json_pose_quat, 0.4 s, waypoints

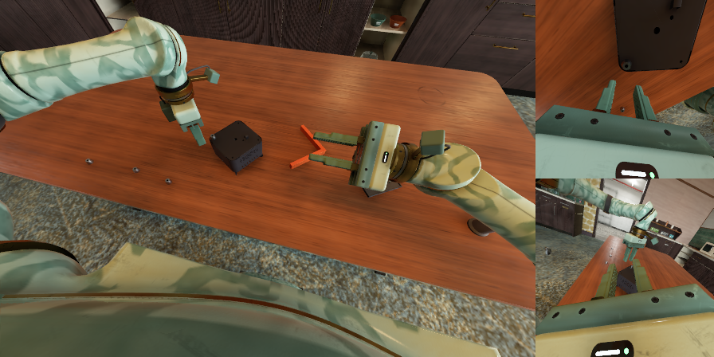R 411 -22 222, 1 100 -1, 85 0 53, 28. L 469 282 115, 0 0 -100, -76 -65 0, 32. Base. Head 14 60. Camera 182 16 480, 48 12 -87, 24 -97 0
{"right": {"position": [0.411, -0.022, 0.222], "rotation": [0.340, -0.345, -0.619, -0.618], "gripper": 0.028}, "left": {"position": [0.469, 0.282, 0.115], "rotation": [0.000, 0.908, -0.420, 0.002], "gripper": 0.032}, "base": [0.000, 0.000, 0.000], "head": [0.245, 1.052]}

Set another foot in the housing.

{"left": {"position": [0.397, 0.341, 0.083], "rotation": [0.001, 0.908, -0.420, -0.002]}, "base": [0.000, 0.000, -0.001]}
